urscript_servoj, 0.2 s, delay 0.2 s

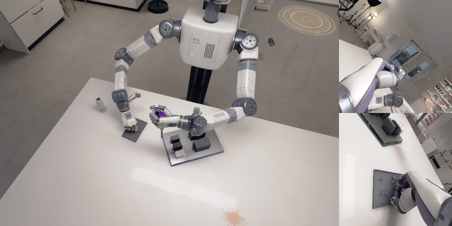R joints 27 52 -34 95 69 -56 -32, 554 -293 760, 8 -6 -100, 64 77 0, 0, tips 18 41 105, 20 54 107, 7 45 63, -10 43 56, -22 42 51. L joints 58 14 -52 75 133 -37 14, 588 -135 1094, -48 -87 9, -87 48 -11, 0, tips 44 -65 100, 20 -39 76, 5 -39 75, -10 -37 74, -26 -39 72. Torso joints 646. Base. Camera 1045 81 1784, -54 -16 -83, -30 95 2
servoj([0.4634, 0.9002, -0.5862, 1.6525, 1.2116, -0.9856, -0.5539]) # right
rq_move(255) # right
set_thumb([0.018, 0.041, 0.105]) # right
set_index([0.020, 0.054, 0.107]) # right
set_middle([0.007, 0.045, 0.063]) # right
set_ring([-0.010, 0.043, 0.056]) # right
set_little([-0.022, 0.042, 0.051]) # right
servoj([1.0069, 0.2427, -0.9105, 1.3092, 2.3171, -0.6456, 0.2432]) # left
rq_move(255) # left
set_thumb([0.044, -0.065, 0.100]) # left
set_index([0.020, -0.039, 0.076]) # left
set_middle([0.005, -0.039, 0.075]) # left
set_ring([-0.010, -0.037, 0.074]) # left
set_little([-0.026, -0.039, 0.072]) # left
set_torso([0.646])
set_base([0.000, 0.000, 0.0000])

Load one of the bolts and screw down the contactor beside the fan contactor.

servoj([0.4667, 0.9050, -0.5833, 1.6595, 1.2135, -0.9912, -0.5494]) # right
set_thumb([0.019, 0.045, 0.103]) # right
set_index([0.020, 0.051, 0.105]) # right
set_middle([0.007, 0.044, 0.064]) # right
set_little([-0.021, 0.042, 0.051]) # right
servoj([1.0094, 0.2428, -0.9104, 1.3089, 2.3145, -0.6472, 0.2397]) # left
set_thumb([0.034, -0.065, 0.101]) # left
set_index([0.022, -0.042, 0.053]) # left
set_middle([0.007, -0.041, 0.052]) # left
set_ring([-0.009, -0.042, 0.046]) # left
set_little([-0.024, -0.040, 0.045]) # left
set_base([0.000, 0.000, 0.0001])
